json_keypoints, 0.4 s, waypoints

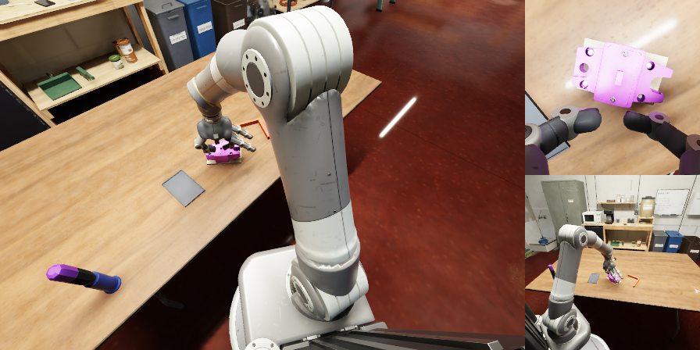R 579 199 90, 13 3 -99, 3 -100 -3, 23, tips 0 -24 158, 30 125 157, 0 22 160, -30 125 157. Base. Camera 10 143 712, 56 -11 -82, -19 -98 0
{"arm": {"points": [564.2, 195.5, 209.0, 578.7, 220.7, 90.5, 580.0, 177.4, 89.4], "thumb": [0.0, -24.4, 157.9], "index": [30.3, 124.5, 156.9], "middle": [0.0, 22.2, 159.8], "ring": [-30.3, 124.5, 156.9]}, "base": [0.0, 0.0, 0.000]}

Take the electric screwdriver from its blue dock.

{"arm": {"points": [562.8, 198.9, 210.1, 578.9, 221.0, 91.3, 580.2, 178.0, 91.3], "thumb": [0.0, -24.6, 158.0], "middle": [0.0, 22.3, 159.7], "ring": [-30.3, 124.2, 157.1]}, "base": [-0.1, 0.0, 0.000]}
